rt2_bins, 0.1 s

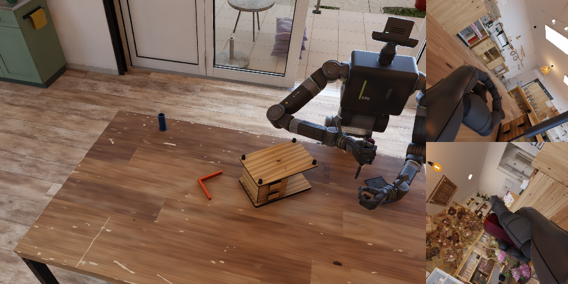R 478 -7 1121, 6 96 27, 99 -9 10, 0, tips 65 97 78, 21 35 82, 6 29 70, -11 28 66, -27 40 73. L 542 -50 916, 1 -99 17, -100 -1 -1, 0, tips 19 -41 105, 20 -54 106, 7 -45 62, -10 -43 56, -22 -42 51. Base. Camera 1574 -375 2065, -70 -20 -69, -27 96 -1

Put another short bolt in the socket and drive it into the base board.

0 128 128 128 128 128 128 255 128 128 128 128 128 128 128 128 128 128 128 128 128 128 128 124 127 128 128 128 128 255 128 128 128 128 128 128 128 128 128 128 128 128 128 128 128 128 128 128
